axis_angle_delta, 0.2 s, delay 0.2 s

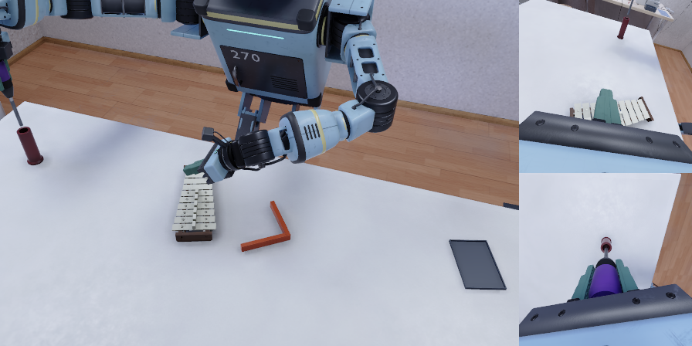R 527 -598 280, 1 -5 -100, -96 -27 0, 37. L 589 -21 181, 1 -84 -54, -100 -1 0, 0. Base. Camera 1372 435 965, -70 -25 -67, -33 94 0

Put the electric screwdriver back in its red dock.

right position: 0.0 0.0 -2.7; gripper: 0.1
left position: 0.0 0.0 0.0; rotation: 0.15 -0.98 0.09 0.1
